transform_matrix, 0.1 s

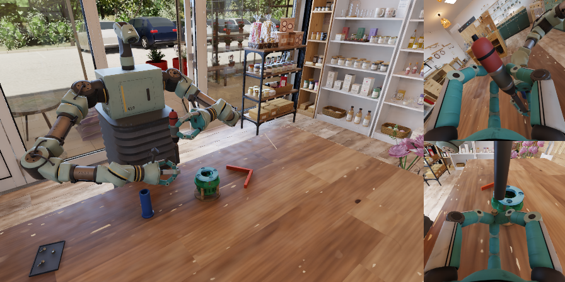R 489 -16 886, 8 95 -30, 85 -22 -47, 0, tips 0 -9 132, 8 5 132, -5 3 131. L 504 -12 1082, 18 -98 -4, -98 -17 -2, 32, tips 0 30 146, 18 -11 144, -17 -10 144. Base. Camera 1256 -400 1460, -72 52 -46, 59 81 -1
right matrix: 0.516 0.853 0.084 0.489 0.212 -0.222 0.952 -0.016 0.830 -0.473 -0.295 0.886; gripper: 0.000; thumb: 0.000 -0.009 0.132; index: 0.008 0.005 0.132; middle: -0.005 0.003 0.131
left matrix: -0.009 -0.984 0.175 0.504 -0.040 -0.175 -0.984 -0.012 0.999 -0.016 -0.038 1.082; gripper: 0.032; thumb: 0.000 0.030 0.146; index: 0.018 -0.011 0.144; middle: -0.017 -0.010 0.144
base: 0.000 0.000 0.000

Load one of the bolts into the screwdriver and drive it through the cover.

right matrix: 0.516 0.853 0.084 0.488 0.212 -0.222 0.952 -0.016 0.830 -0.473 -0.295 0.886; thumb: 0.000 -0.007 0.132; index: 0.003 0.001 0.127; middle: -0.003 0.002 0.130
left matrix: -0.009 -0.984 0.175 0.504 -0.040 -0.175 -0.984 -0.011 0.999 -0.016 -0.037 1.082; gripper: 0.017; thumb: 0.000 -0.002 0.130; index: 0.010 0.009 0.136; middle: -0.006 0.011 0.134
